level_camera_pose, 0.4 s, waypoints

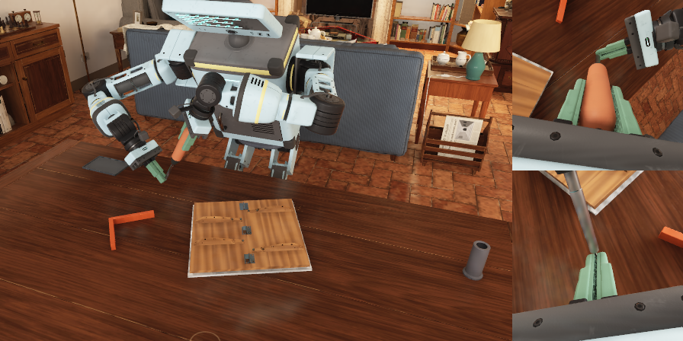R -298 717 1204, 62 69 -36, -50 0 -87, 2. L -208 560 1152, -44 86 25, -34 -42 84, 32. Base. Camera 784, 0 50 87, 100 -1 0
R425679551562569464450500413002 L448640538456586525466458584032 B500500500

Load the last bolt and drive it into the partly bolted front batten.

R425679551563569464450500413000 L448640538456586525443452566000
